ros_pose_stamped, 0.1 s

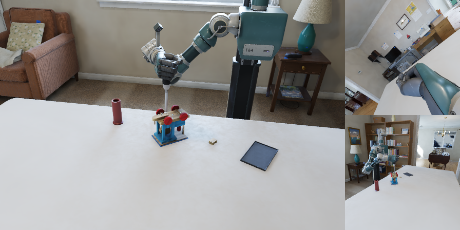R 511 -283 320, 35 93 -11, 94 -34 3, 0, tips 35 65 102, 20 41 65, 5 39 66, -10 34 65, -21 30 63. Base. Camera 1397 -190 662, -85 -13 -51, -15 99 1
pose: {position: {x: 0.5112, y: -0.2828, z: 0.3202}, orientation: {x: -0.603, y: -0.435, z: -0.555, w: 0.372}}
gripper: {position: 0.0000}
thumb: {thumb_x: 0.0346, thumb_y: 0.0654, thumb_z: 0.1017}
index: {index_x: 0.0204, index_y: 0.0413, index_z: 0.0650}
middle: {middle_x: 0.0054, middle_y: 0.0395, middle_z: 0.0659}
ring: {ring_x: -0.0095, ring_y: 0.0345, ring_z: 0.0653}
little: {little_x: -0.0215, little_y: 0.0299, little_z: 0.0628}
base: {forward: 0.0000, left: 0.0000, turn_left: 0.000}

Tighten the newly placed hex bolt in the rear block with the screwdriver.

pose: {position: {x: 0.5111, y: -0.2829, z: 0.3205}, orientation: {x: -0.604, y: -0.437, z: -0.554, w: 0.371}}
thumb: {thumb_x: 0.0336, thumb_y: 0.0654, thumb_z: 0.1007}
index: {index_x: 0.0214, index_y: 0.0462, index_z: 0.0550}
middle: {middle_x: 0.0052, middle_y: 0.0454, middle_z: 0.0549}
ring: {ring_x: -0.0107, ring_y: 0.0415, ring_z: 0.0453}
little: {little_x: -0.0225, little_y: 0.0410, little_z: 0.0479}
